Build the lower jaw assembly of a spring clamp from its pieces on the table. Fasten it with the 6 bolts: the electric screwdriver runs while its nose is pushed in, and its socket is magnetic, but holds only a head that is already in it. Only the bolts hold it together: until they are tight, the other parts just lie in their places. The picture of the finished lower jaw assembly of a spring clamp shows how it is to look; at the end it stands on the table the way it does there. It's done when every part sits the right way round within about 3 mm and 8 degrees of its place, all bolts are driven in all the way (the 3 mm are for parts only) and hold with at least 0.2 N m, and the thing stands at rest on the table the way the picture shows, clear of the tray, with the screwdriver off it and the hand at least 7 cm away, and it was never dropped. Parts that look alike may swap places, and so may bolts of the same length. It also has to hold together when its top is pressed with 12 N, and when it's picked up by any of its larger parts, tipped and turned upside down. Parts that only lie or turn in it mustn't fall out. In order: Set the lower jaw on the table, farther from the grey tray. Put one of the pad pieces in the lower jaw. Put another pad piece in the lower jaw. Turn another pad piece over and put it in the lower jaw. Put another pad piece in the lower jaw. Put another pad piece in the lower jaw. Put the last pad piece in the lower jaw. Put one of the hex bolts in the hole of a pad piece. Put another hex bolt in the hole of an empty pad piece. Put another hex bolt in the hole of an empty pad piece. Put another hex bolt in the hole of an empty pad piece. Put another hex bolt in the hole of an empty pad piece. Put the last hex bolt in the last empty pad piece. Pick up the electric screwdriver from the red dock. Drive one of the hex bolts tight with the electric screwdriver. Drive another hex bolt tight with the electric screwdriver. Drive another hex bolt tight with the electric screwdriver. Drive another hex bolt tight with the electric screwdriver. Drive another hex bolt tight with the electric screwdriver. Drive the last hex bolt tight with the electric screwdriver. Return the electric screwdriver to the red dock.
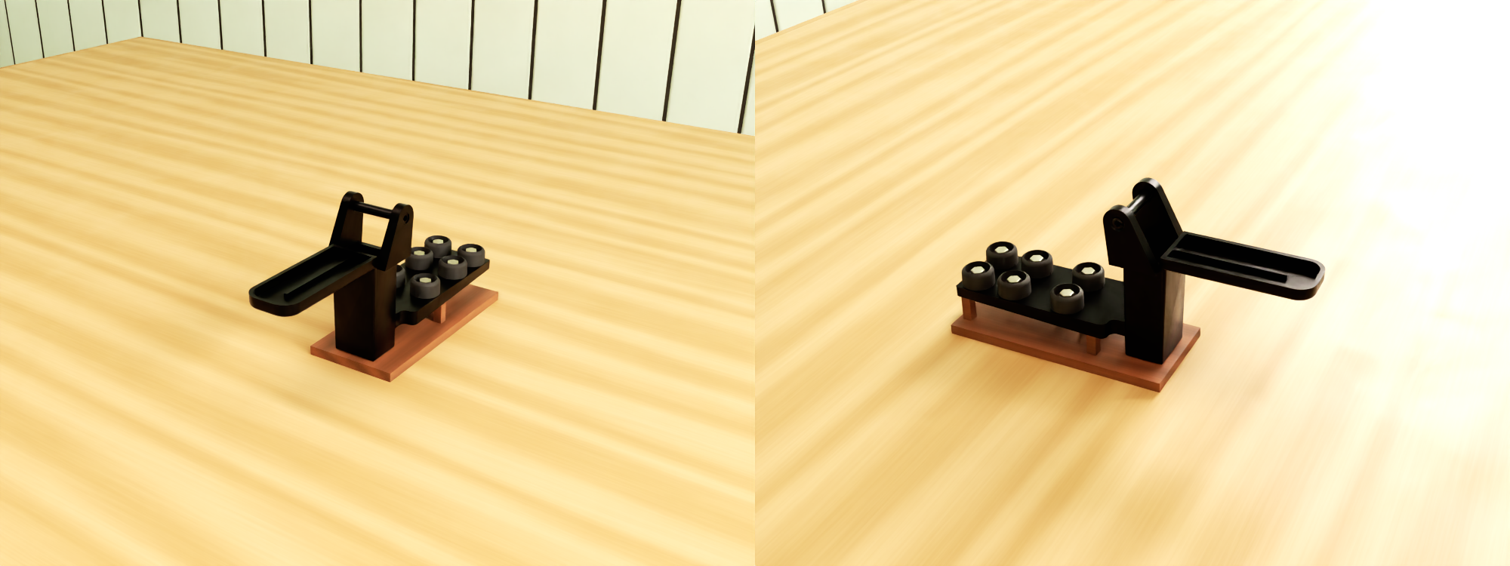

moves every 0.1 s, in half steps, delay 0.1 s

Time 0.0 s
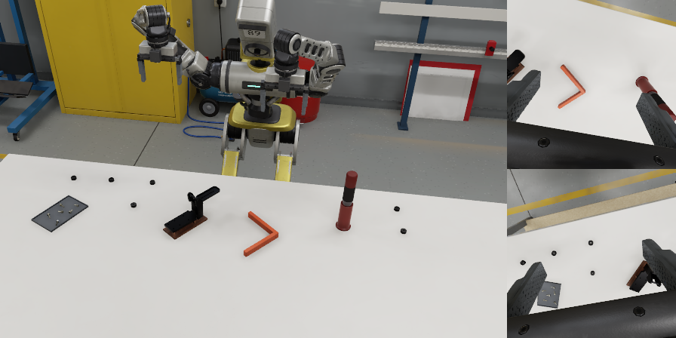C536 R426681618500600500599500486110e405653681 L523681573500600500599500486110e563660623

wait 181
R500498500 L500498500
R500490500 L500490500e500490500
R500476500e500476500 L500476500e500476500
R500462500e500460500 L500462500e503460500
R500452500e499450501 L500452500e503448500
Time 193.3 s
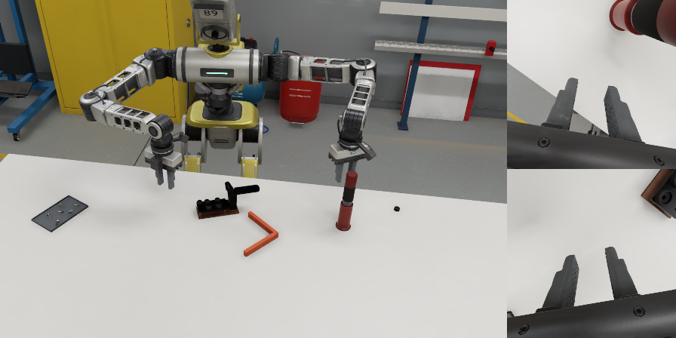C536 R430743561500600500587500450032e371695603 L577736562500600500408500460032e594676631

R422488525 L588528497499472499500
R440490518 L585532497499474499500
R459492511 L583538496501474499500
R476496508 L583542493501474499500
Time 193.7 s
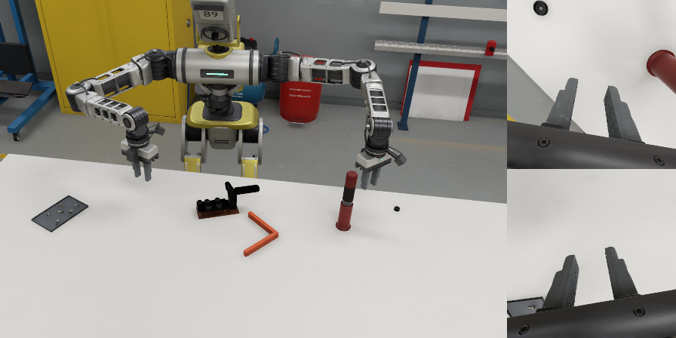C536 R412741567500600500587500450032e358693614 L597742561500600500419500442032e594678632

L583542496500474500500
L579542497499476499500
L569546496499480499500
L552546497499484499500
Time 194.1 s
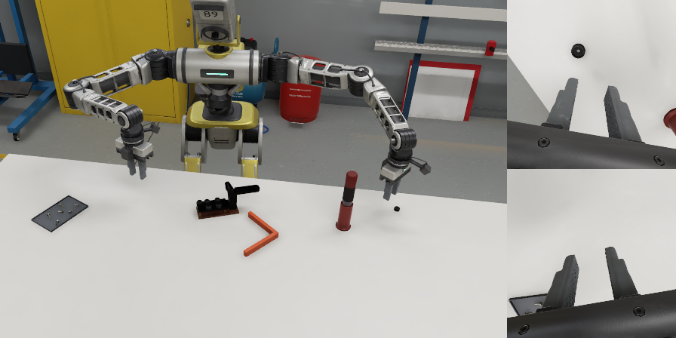C536 R409740568499600500587501451032e356693616 L616752560500600501432500427032e592681626

L532544498499488499500
L517538499
L507528498
L501518499
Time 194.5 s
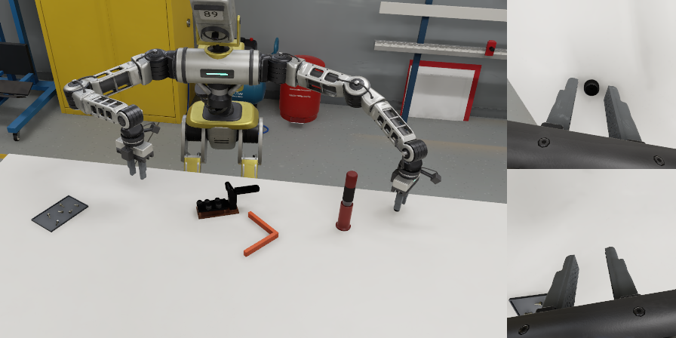C536 R409740568499600500587501450032e356693616 L624761560500600500438500421032e588688619

L500510497
L499506499
hold
L501500501
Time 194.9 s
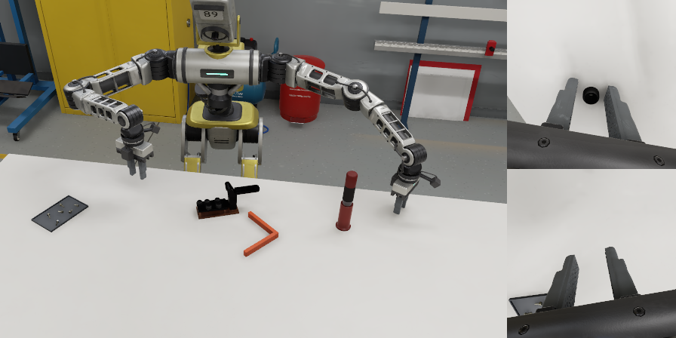C536 R409740568499600500587501450032e356693616 L624764559500600500438500421032e587689618

hold
hold
hold
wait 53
L500500500500498500477
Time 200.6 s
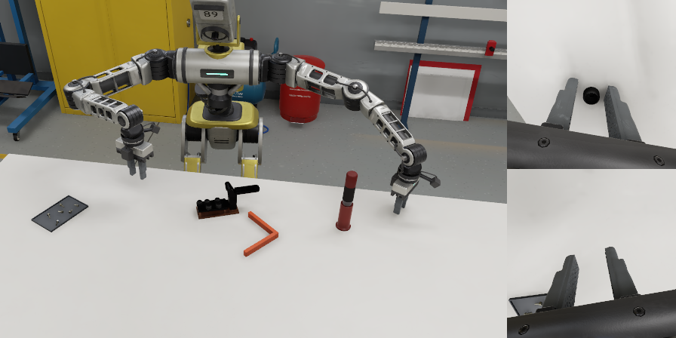C536 R409740568499600500587501450032e356693616 L624764559500600500438500421032e587689618

hold
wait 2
L500498500
L499492499
L496482499500502500500
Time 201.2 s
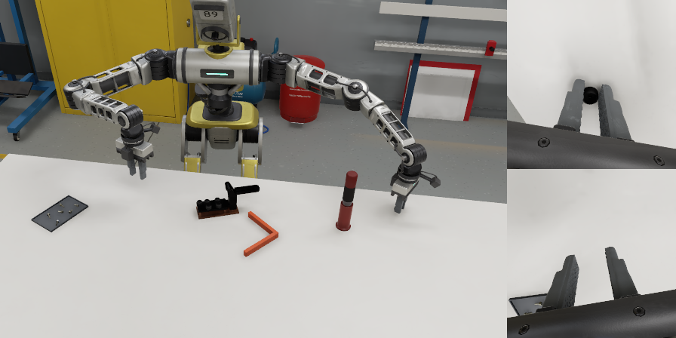C536 R409740568499600500587501450032e356693616 L624764559500600500439500421018e587689618

L492468500500504500500
L484452499500508500500
L469436498501512501500
L453428497501516501500
